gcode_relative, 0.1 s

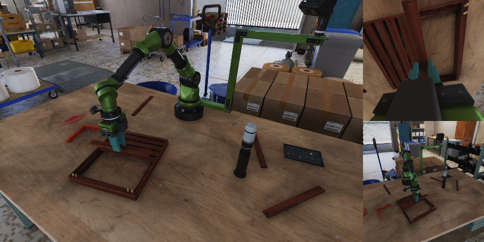R 496 -33 102, -1 3 -100, 97 23 0, 24. Camera 871 459 586, -72 -42 -54, -51 86 1

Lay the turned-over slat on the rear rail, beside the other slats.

G91 G1 X0.0 Y0.0 Z-1.1 A0.0 B0.0 C0.0 S21.1
